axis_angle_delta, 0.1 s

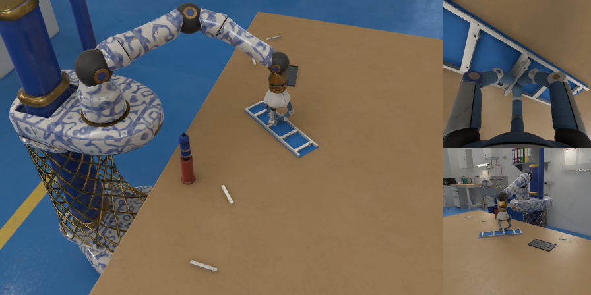R 581 292 22, 7 0 -100, 81 -58 5, 4, tips 0 -13 131, 7 4 131, -7 5 131. Base. Camera 785 -878 1056, -24 67 -71, 94 33 -1

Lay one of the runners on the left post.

position: 0.0 0.0 -0.2; gripper: 0.0; thumb: 0.0 0.6 -0.5; index: -0.1 -0.4 -0.2; middle: 0.0 -0.5 -0.2
